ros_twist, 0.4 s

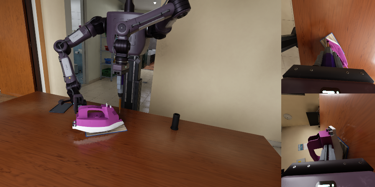R 504 -82 75, 64 73 -26, -17 -20 -97, 4. L 428 107 248, 0 0 -100, 100 -1 0, 29. Base. Camera 1190 405 493, -92 -22 -32, -26 96 8

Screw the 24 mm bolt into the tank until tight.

right_twist: {linear: {x: 0.000, y: 0.000, z: 0.000}, angular: {x: 0.00, y: 0.00, z: 0.00}}
right_gripper: {position: 0.007}
left_twist: {linear: {x: -0.002, y: 0.000, z: -0.032}, angular: {x: 0.00, y: 0.00, z: 0.00}}
left_gripper: {position: 0.000}
cmd_vel: {linear: {x: 0.000, y: 0.000}, angular: {z: 0.000}}
